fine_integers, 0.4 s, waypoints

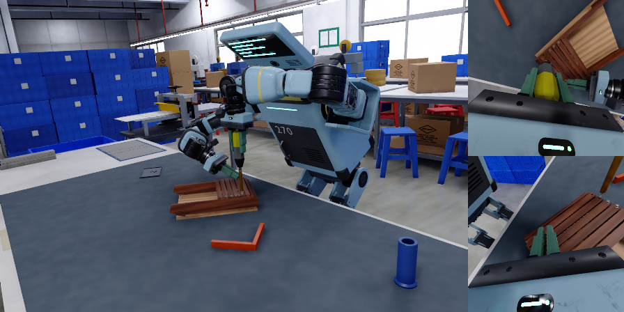R 387 -44 80, -43 75 -50, 87 50 0, 5. L 465 90 228, 0 0 -100, 10 -100 0, 33. Base. Camera 1129 1002 513, -56 -79 -27, -80 59 -8
38691,-4401,8044,-10816,-18714,-6170,520,46453,8998,22793,-31376,-1543,-22,3334,0,0,0

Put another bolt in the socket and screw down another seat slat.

38674,-4408,8051,-10838,-18706,-6182,760,46392,9074,22575,-31369,-1542,-7,44,0,-1,0
